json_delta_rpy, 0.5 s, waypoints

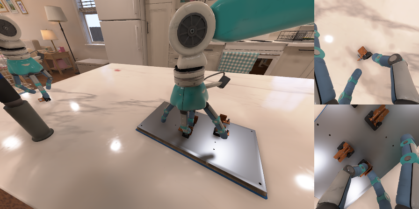R 374 -63 44, -6 -17 -98, -90 44 -2, 2, tips 0 -6 124, 79 0 120, 0 9 123, -79 0 120. L 528 533 61, 9 12 -99, 84 -55 0, 32, tips 0 22 124, 96 0 108, 0 -23 123, -96 0 109. Base. Camera 166 7 253, 83 7 -56, 8 -100 0

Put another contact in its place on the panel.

{"right": {"position": {"x": -0.1, "y": 0.0, "z": -0.5}, "grip": 0.07, "thumb": {"thumb_x": 0.0, "thumb_y": -3.8, "thumb_z": 0.4}, "index": {"index_x": -0.1, "index_y": 0.0, "index_z": 0.1}, "middle": {"middle_x": 0.0, "middle_y": 3.5, "middle_z": 0.2}, "ring": {"ring_x": 0.3, "ring_y": 0.0, "ring_z": 0.2}}, "left": {"position": {"x": 0.1, "y": 0.0, "z": 0.0}, "thumb": {"thumb_x": 0.0, "thumb_y": 0.1, "thumb_z": 0.0}, "index": {"index_x": 0.0, "index_y": 0.0, "index_z": -0.1}, "middle": {"middle_x": 0.0, "middle_y": -0.1, "middle_z": 0.0}, "ring": {"ring_x": 0.2, "ring_y": 0.0, "ring_z": 0.2}}}
